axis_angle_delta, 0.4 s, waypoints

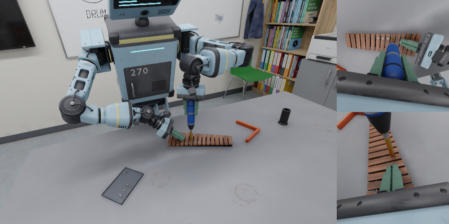R 404 65 43, 40 70 -59, 86 -50 -1, 2. L 432 102 195, -1 0 -100, -57 -82 1, 34. Base. Camera 1058 -186 585, -84 25 -49, 32 95 -7

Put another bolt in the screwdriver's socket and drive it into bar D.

right position: 0.0 -0.1 -0.7; rotation: -0.88 0.44 -0.20 0.2; gripper: 0.0
left position: 0.0 0.0 0.0; rotation: 0.99 -0.11 -0.13 0.3; gripper: 2.0
base: 0.0 0.0 0.0
